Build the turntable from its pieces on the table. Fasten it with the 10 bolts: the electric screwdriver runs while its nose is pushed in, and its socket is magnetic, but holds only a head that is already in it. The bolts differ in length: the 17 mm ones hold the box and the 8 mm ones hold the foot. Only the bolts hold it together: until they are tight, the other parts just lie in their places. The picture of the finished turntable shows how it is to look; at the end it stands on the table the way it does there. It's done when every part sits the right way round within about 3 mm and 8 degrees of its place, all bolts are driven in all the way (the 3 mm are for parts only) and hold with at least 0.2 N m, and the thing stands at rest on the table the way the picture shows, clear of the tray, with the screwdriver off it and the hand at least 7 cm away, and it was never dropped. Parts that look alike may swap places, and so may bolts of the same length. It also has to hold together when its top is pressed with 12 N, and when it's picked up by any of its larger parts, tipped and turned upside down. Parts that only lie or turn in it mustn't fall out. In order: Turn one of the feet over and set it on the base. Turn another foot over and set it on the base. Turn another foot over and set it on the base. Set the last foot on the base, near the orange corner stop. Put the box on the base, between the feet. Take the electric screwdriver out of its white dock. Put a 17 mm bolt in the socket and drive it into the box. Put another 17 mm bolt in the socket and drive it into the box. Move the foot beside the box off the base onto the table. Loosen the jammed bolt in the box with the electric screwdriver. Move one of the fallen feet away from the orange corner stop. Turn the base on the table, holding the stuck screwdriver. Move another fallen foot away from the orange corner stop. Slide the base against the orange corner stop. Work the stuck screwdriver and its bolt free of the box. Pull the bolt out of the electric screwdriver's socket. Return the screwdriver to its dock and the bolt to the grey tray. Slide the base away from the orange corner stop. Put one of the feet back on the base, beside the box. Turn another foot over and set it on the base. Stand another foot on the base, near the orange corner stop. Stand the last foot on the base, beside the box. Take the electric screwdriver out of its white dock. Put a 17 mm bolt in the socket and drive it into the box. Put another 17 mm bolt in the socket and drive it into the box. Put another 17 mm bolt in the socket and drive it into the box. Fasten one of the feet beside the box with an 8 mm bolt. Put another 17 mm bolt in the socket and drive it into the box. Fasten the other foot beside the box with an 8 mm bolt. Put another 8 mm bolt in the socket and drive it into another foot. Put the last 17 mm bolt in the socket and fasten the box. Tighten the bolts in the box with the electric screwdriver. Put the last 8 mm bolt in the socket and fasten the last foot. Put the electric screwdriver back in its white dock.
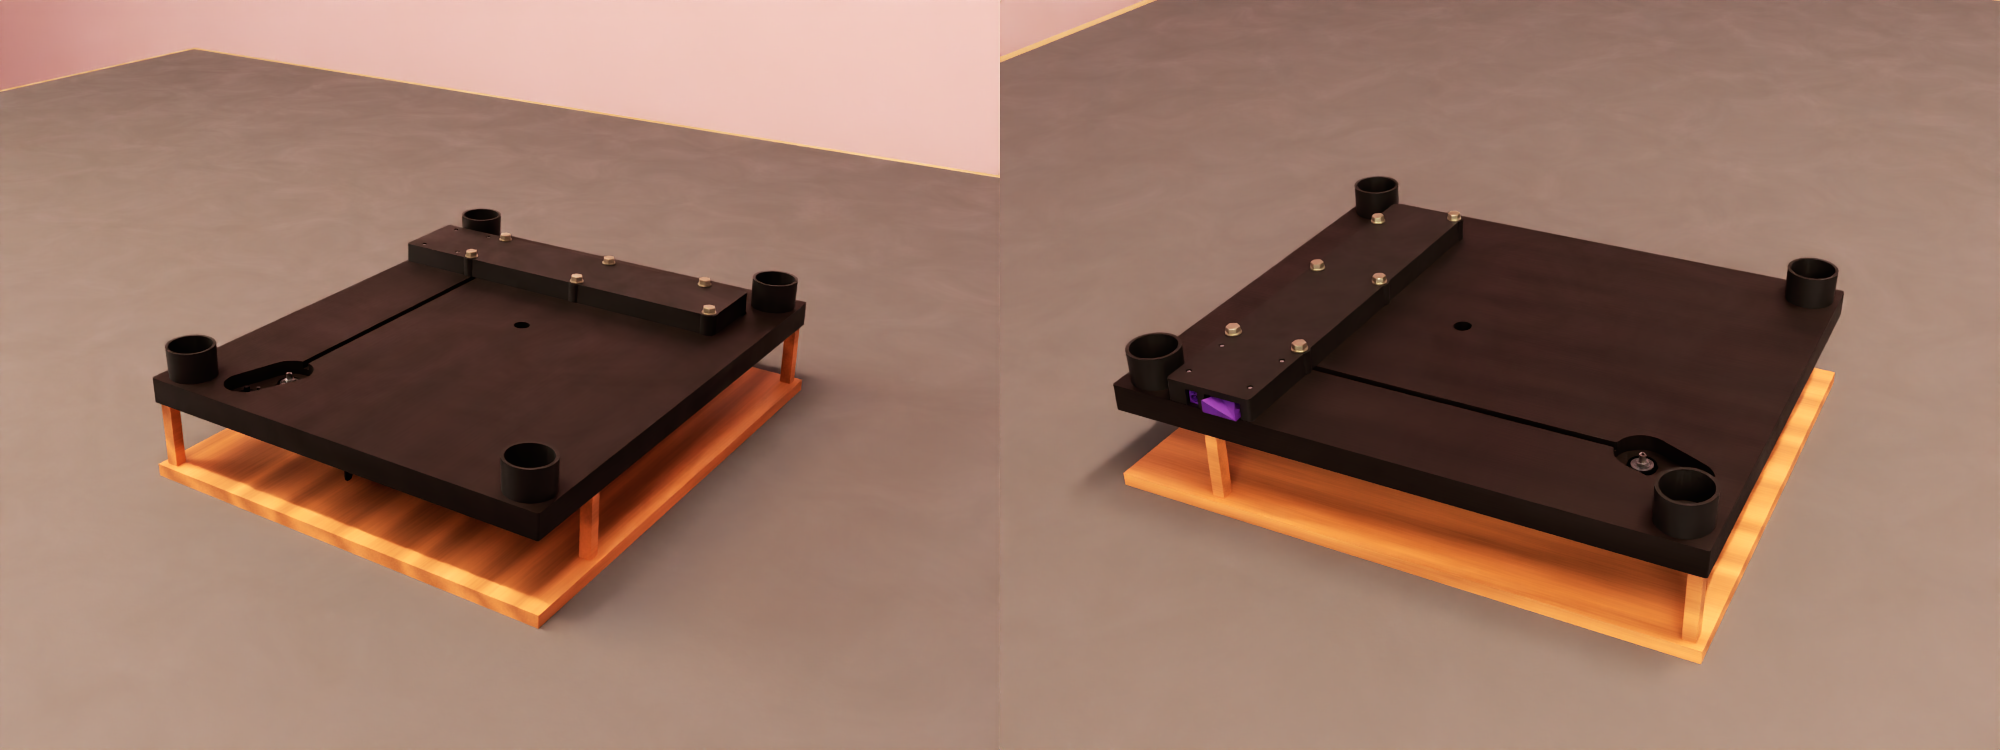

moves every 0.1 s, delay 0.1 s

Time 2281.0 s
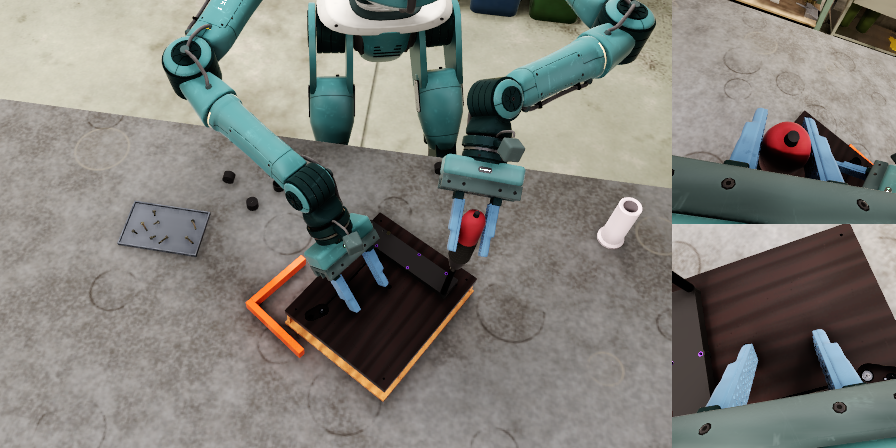C557 R516753378542578454428498430056e442704457 L548708370481554418402494518033e615689462

L498502506
L497502506500500498500
L497502506500500497500
L496502505
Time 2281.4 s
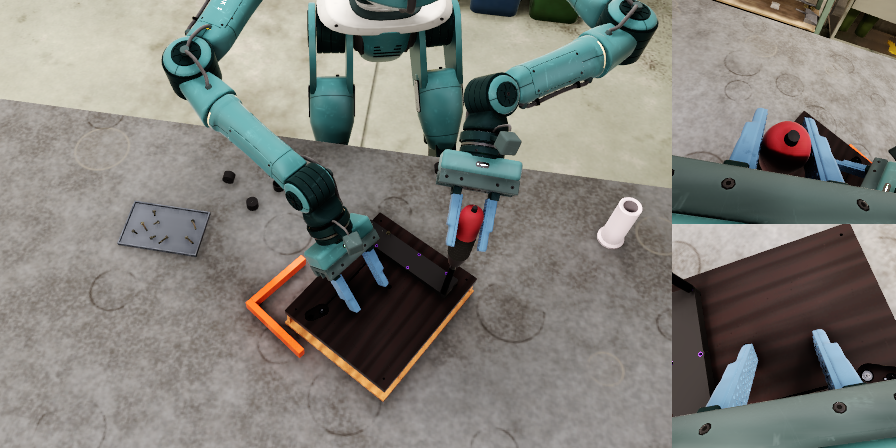C557 R516753378542578454428498430056e442704456 L548708372482551416402495518034e617689463

L496502502500501498500
L496502502500501498500
L496502502
L495502502
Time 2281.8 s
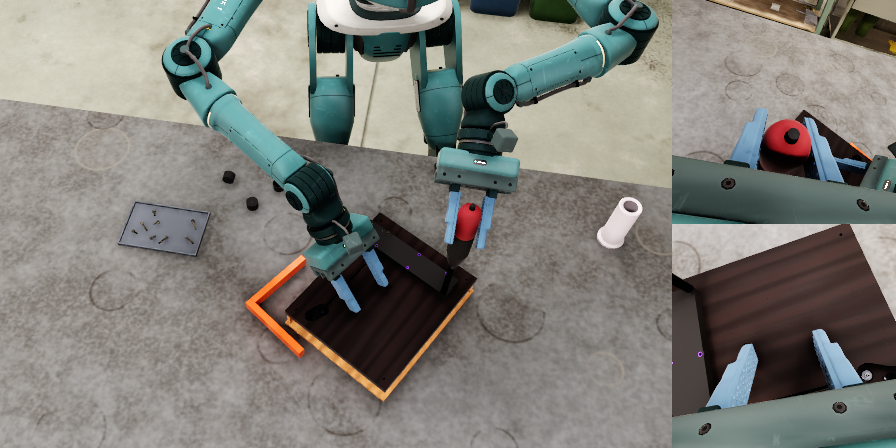C557 R516753378542578454428498430056e442704456 L548708373482551416402496518034e617689463

L495502502500500497500
L494502502
hold
L494502502
